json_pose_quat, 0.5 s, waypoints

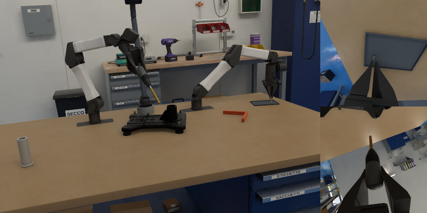R 285 -53 1043, 83 29 -48, -20 95 23, 37. L 119 763 793, -7 3 -100, -32 -95 0, 8. Camera 1686 -300 1251, -94 22 -26, 24 97 -6
{"right": {"position": [0.285, -0.053, 1.043], "rotation": [0.489, -0.033, 0.858, 0.152], "gripper": 0.037}, "left": {"position": [0.119, 0.763, 0.793], "rotation": [0.007, -0.986, 0.161, 0.038], "gripper": 0.008}}

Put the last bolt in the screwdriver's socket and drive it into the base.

{"right": {"rotation": [0.489, -0.032, 0.858, 0.152], "gripper": 0.027}, "left": {"position": [0.117, 0.763, 0.784], "rotation": [0.003, -0.990, 0.132, 0.042], "gripper": 0.007}}
